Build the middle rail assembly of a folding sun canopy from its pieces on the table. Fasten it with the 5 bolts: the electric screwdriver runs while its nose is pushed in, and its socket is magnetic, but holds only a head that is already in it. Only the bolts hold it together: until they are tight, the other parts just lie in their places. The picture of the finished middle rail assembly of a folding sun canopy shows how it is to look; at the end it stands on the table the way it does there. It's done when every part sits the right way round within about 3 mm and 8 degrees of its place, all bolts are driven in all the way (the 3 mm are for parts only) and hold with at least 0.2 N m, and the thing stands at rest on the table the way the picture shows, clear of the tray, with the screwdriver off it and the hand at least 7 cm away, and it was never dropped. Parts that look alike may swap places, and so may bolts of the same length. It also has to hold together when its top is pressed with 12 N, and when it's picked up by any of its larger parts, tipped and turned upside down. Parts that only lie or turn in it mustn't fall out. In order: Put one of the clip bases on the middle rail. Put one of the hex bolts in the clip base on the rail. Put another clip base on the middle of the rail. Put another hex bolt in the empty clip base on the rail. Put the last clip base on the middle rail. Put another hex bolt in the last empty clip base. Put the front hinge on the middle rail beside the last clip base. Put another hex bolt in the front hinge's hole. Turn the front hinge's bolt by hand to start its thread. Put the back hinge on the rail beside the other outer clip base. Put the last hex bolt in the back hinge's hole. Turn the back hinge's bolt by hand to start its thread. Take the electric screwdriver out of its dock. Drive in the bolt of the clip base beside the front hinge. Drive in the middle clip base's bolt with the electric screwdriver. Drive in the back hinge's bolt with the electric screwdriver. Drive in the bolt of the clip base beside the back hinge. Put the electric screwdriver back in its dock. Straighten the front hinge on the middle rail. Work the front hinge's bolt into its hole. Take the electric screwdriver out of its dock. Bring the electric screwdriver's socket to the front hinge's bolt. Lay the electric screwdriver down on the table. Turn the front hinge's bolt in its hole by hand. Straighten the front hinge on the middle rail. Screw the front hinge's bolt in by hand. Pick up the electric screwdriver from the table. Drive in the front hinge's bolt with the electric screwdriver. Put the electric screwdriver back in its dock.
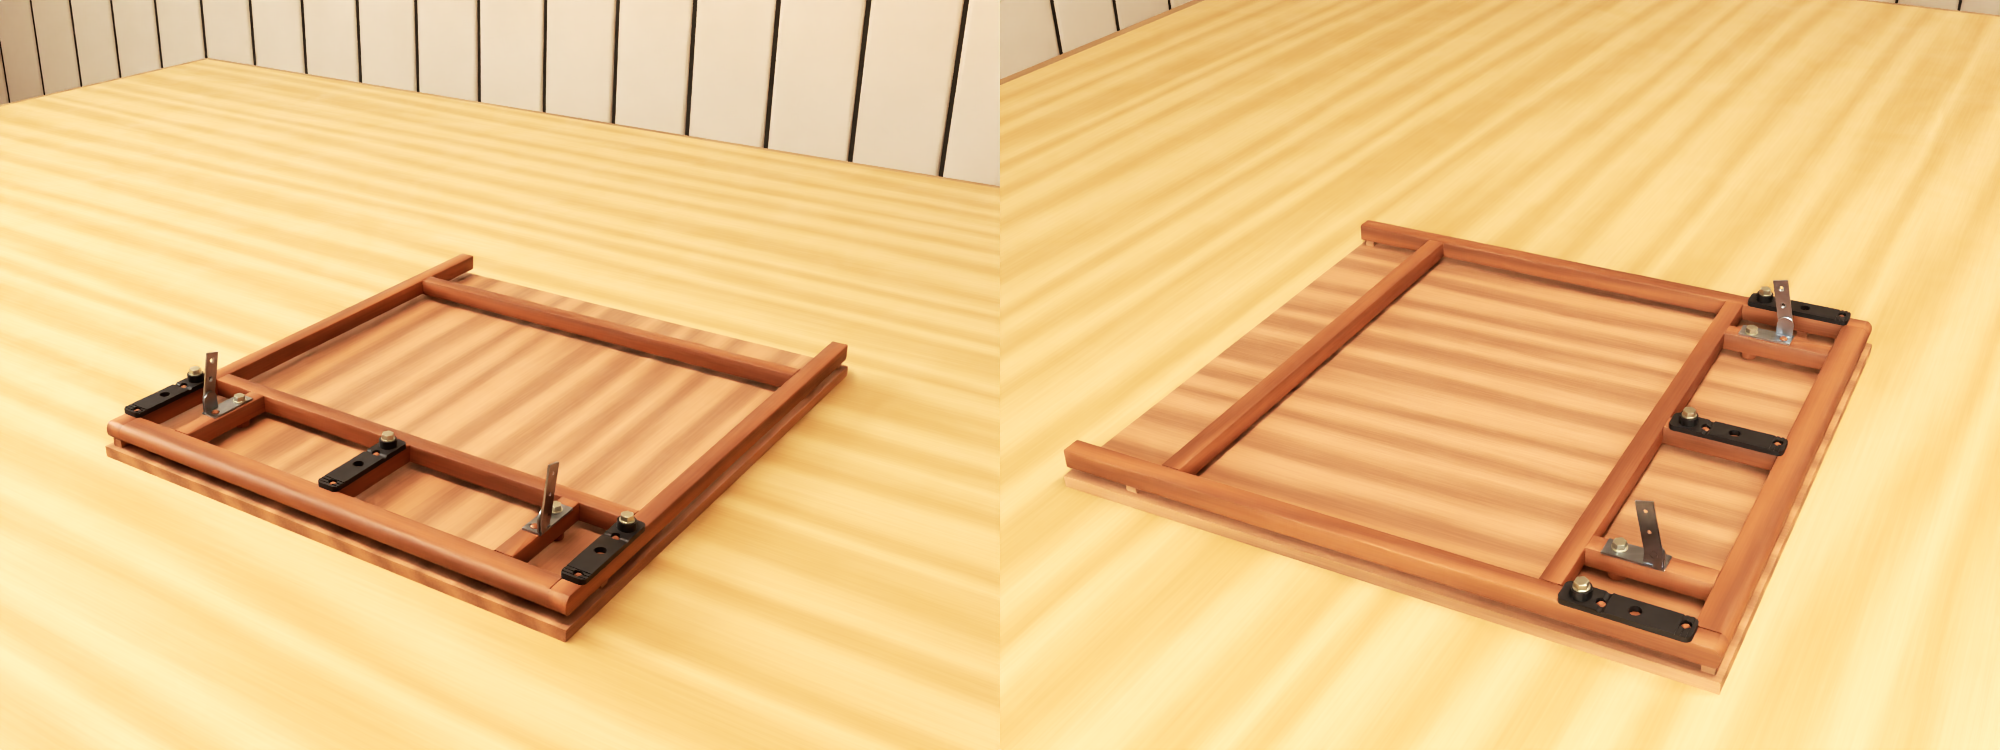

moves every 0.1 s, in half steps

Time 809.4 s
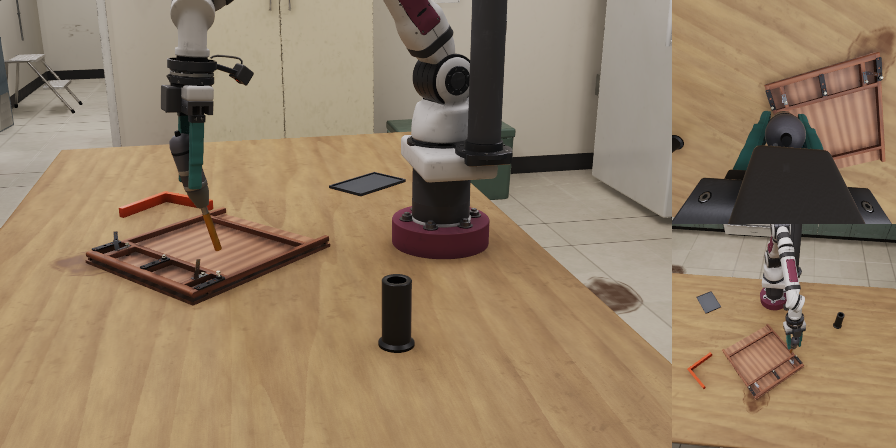C519 R447580532488599496457499590035

R530488486495544530500
R525494487490536524500
R519500490489528520500
R512506494491518512500
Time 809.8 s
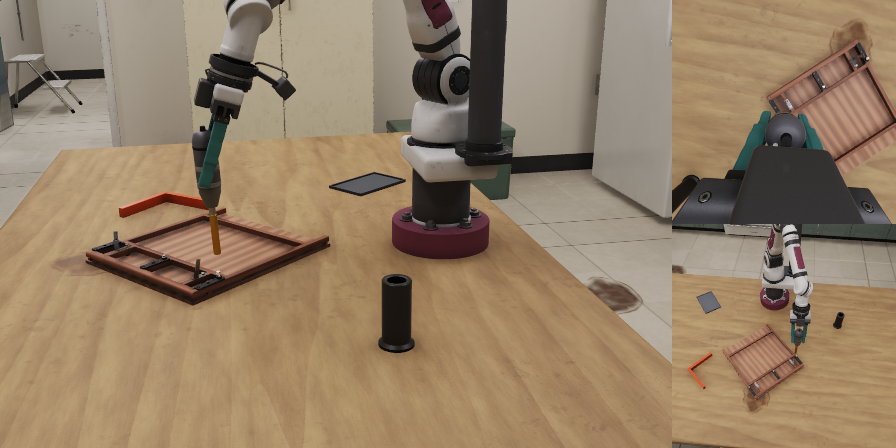C519 R452579529467594496482498598035

R507508497
R504504501498502500500
hold
R500498500
